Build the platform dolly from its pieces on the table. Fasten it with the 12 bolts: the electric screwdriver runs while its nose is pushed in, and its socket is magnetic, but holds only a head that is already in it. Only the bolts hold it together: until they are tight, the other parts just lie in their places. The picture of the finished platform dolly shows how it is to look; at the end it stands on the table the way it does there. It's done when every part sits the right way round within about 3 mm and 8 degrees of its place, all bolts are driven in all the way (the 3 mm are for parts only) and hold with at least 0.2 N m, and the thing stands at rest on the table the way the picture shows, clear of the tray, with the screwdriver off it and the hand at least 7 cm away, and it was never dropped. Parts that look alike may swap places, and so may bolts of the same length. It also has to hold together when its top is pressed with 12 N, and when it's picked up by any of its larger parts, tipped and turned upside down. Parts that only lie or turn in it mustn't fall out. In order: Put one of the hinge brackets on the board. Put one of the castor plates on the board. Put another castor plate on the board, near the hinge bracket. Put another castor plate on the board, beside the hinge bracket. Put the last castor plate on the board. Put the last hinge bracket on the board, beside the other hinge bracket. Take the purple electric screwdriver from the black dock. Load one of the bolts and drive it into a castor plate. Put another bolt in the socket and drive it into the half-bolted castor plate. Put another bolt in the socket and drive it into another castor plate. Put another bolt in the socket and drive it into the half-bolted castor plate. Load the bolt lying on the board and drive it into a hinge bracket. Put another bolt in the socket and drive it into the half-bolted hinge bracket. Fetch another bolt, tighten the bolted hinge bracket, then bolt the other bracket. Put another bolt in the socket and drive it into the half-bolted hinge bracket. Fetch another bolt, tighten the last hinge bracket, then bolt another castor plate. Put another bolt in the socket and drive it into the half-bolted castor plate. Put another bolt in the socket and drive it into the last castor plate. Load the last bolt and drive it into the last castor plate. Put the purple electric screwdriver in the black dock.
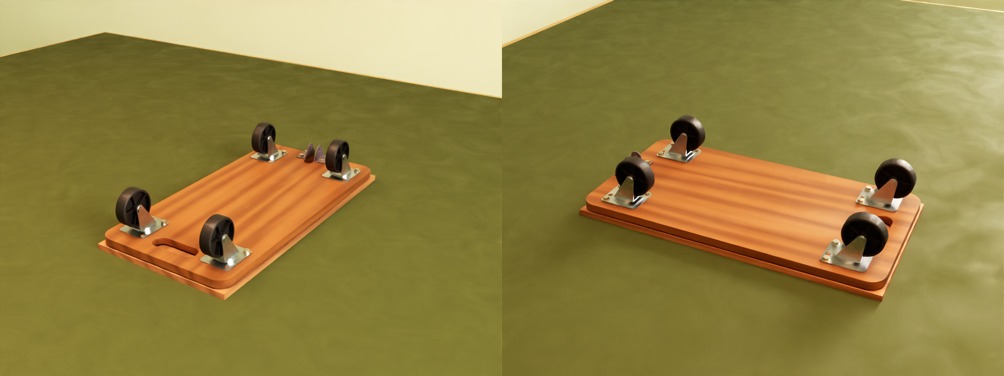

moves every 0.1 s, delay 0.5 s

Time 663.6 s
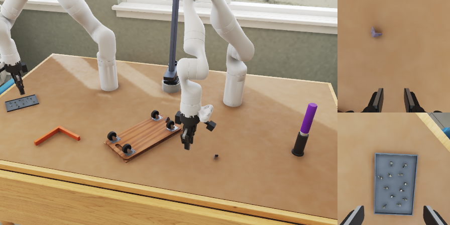C535 R322700578499600500446500584085e373561584 L525700479500600499464500407033e530568538

L508501500500499499500
hold
hold
hold
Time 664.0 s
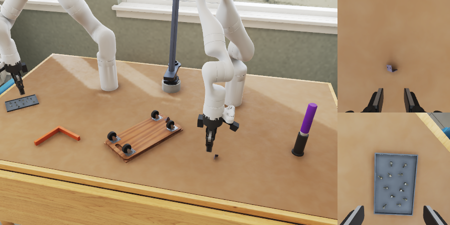C535 R322700578499600500446500584085e373561585 L546702479500600500480500402033e539566532

hold
hold
hold
hold
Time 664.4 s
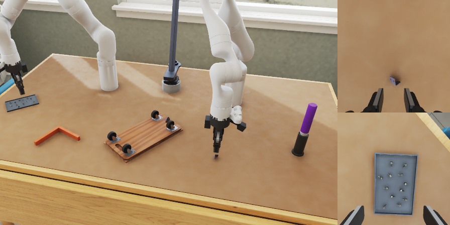C535 R322700578499600500446500584085e373561584 L549703479500600499481499402033e540566532

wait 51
R500500500500500500460 L500500500500500500503
R504499498500502499460 L500500500500502500500
R510497494500505498460 L500500500500506500500
R521494488499510496460 L500500500500512500500
R532491484499515493460 L500500500500517500500
R540489479500519491468 L500500500500521500500
